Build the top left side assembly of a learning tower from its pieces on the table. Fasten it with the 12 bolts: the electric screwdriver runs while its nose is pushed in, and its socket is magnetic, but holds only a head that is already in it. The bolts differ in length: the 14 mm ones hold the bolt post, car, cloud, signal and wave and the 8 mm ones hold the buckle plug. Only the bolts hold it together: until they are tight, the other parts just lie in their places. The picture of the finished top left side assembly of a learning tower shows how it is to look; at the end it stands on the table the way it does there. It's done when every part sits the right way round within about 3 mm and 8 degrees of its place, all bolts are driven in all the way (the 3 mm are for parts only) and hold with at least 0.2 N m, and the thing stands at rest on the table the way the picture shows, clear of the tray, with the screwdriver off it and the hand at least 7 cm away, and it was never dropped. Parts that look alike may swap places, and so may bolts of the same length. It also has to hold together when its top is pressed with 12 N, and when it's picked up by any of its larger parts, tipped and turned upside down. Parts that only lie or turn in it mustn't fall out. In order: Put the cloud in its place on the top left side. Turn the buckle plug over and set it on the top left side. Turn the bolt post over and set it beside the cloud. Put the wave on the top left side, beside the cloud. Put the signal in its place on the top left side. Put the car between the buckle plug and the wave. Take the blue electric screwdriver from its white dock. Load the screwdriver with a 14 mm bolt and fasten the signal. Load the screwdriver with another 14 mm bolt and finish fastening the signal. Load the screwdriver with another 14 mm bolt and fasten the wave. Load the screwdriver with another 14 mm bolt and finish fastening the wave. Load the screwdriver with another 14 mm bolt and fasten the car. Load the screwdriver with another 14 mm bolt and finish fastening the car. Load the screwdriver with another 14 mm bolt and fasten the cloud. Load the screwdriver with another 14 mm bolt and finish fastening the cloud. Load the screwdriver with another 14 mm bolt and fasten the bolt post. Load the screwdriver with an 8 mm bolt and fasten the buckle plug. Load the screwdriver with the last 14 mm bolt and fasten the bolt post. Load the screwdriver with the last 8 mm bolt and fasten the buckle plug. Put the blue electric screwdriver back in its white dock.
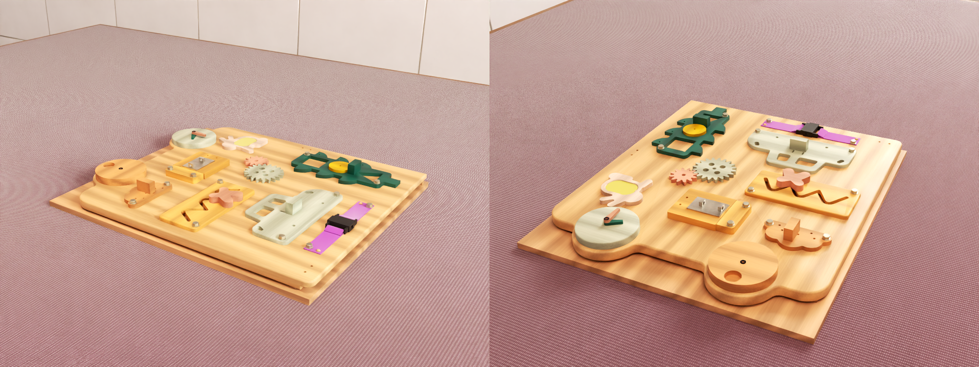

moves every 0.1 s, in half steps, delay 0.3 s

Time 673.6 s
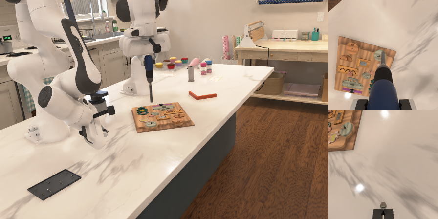C520 R439612513550569553534541415002e382477543 L480556555500600500410500456034e480491674

R567472557506484445500 L491496489
R567472554506486445500
R562476551506490450500
R550482543504494462500
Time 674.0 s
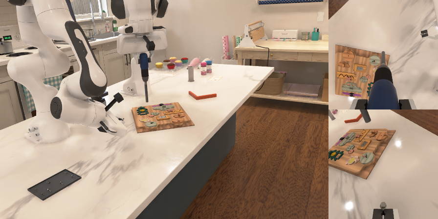C520 R454605525561544566561526425002e386479540 L477553546500600500408500461034e479498666

R536490535504496473500
R522496521503498486500
R511500511
hold
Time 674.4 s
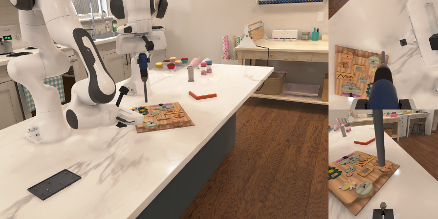C520 R467600536567520572573504431002e392483536 L476553546500600499408500461034e479498666

hold
hold
hold
hold
